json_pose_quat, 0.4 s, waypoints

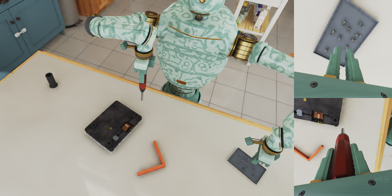R 451 -131 1057, 0 0 -100, -98 -18 0, 30. L 500 434 835, -1 0 -100, -100 10 1, 11. Base. Camera 1017 98 1671, -59 -21 -78, -39 92 4
{"right": {"position": [0.451, -0.131, 1.057], "rotation": [0.000, 0.767, -0.642, -0.001], "gripper": 0.030}, "left": {"position": [0.500, 0.434, 0.835], "rotation": [0.006, 0.671, -0.741, -0.003], "gripper": 0.011}, "base": [0.000, 0.000, 0.000]}

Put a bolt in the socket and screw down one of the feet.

{"right": {"position": [0.450, -0.131, 1.058], "rotation": [0.001, 0.764, -0.645, -0.001], "gripper": 0.020}, "left": {"position": [0.511, 0.438, 0.801], "rotation": [0.001, 0.627, -0.779, 0.002], "gripper": 0.014}}
